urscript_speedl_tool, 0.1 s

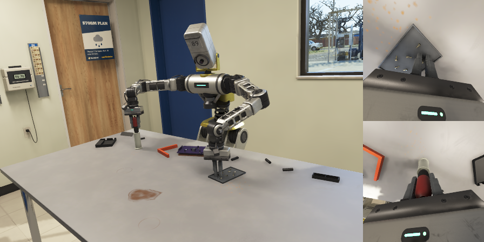R -320 402 1685, 0 100 0, -97 0 25, 30. L 121 534 1176, 0 100 0, -94 0 35, 10. Base. Camera 549, -2 23 97, 100 9 0

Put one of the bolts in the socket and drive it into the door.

speedl(in_tool([0.000, 0.000, 0.000, 0.00, 0.00, 0.00]), a=5) # right
rq_move(208) # right
speedl(in_tool([0.000, 0.000, 0.000, 0.00, 0.00, 0.00]), a=5) # left
rq_move(232) # left
set_base([0.000, 0.000, 0.00])
